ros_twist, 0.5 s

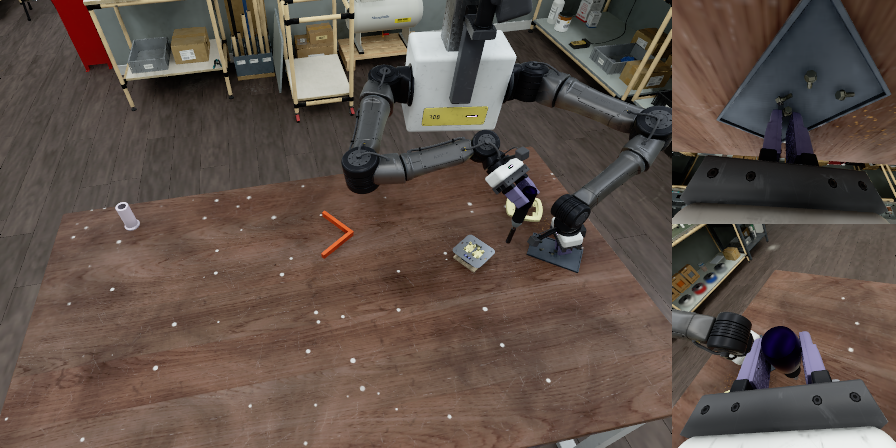R 503 100 1017, 69 58 -42, 64 -77 0, 37. L 490 290 779, -1 26 -97, -100 -3 0, 10. Base. Camera 1288 -386 1824, -66 -1 -75, 1 100 -2

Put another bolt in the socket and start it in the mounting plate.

right_twist: {linear: {x: 0.000, y: 0.000, z: 0.000}, angular: {x: 0.00, y: 0.00, z: 0.00}}
right_gripper: {position: 0.027}
left_twist: {linear: {x: 0.001, y: 0.000, z: 0.005}, angular: {x: 0.00, y: 0.00, z: 0.00}}
left_gripper: {position: 0.000}
cmd_vel: {linear: {x: 0.000, y: 0.000}, angular: {z: 0.000}}
